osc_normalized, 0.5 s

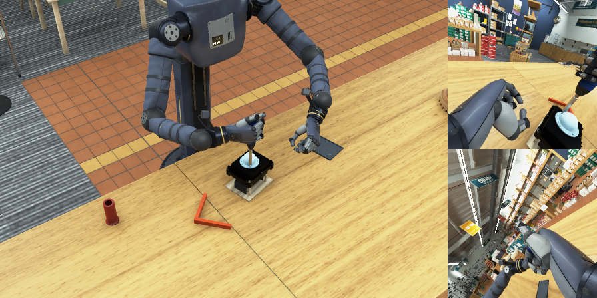R 580 -172 320, -17 98 11, 98 16 11, 0, tips 67 95 79, 21 40 78, 6 32 68, -11 30 67, -28 42 76. L 650 -83 170, -18 -79 -58, -95 30 -10, 3, tips 17 -34 106, 18 -60 108, 7 -43 74, -10 -40 66, -21 -39 59. Base. Camera 1607 -1094 1415, -60 44 -67, 60 80 -1

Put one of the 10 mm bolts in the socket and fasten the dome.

[0.004, 0.002, -0.027, 0.000, 0.000, 0.000, 1.00, 0.000, 0.000, 0.000, 0.000, 0.000, 0.000, 0.000, 0.000, 0.000, 0.000, 0.000, 0.000, 0.000, 0.000, 0.000, 0.000, 0.000, 0.000, 0.000, 0.000, 0.000, 0.93, 0.000, 0.000, 0.000, 0.000, 0.000, 0.000, 0.000, 0.000, 0.000, 0.000, 0.000, 0.000, 0.000, 0.000, 0.000, 0.000, 0.000, 0.000]
